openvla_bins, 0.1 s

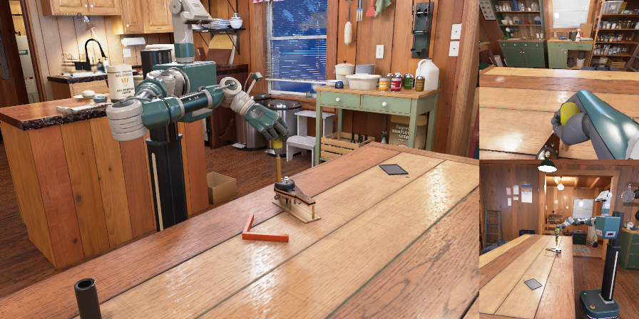R 138 -69 1211, 57 66 49, 51 18 -84, 0, tips 14 40 123, 22 47 124, 7 47 122, -10 44 56, -22 42 51. Base. Camera 558, -4 -95 -30

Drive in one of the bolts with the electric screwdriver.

128 128 128 128 128 128 0 128 128 128 128 128 128 128 128 128 128 128 128 128 128 128 127 134 132
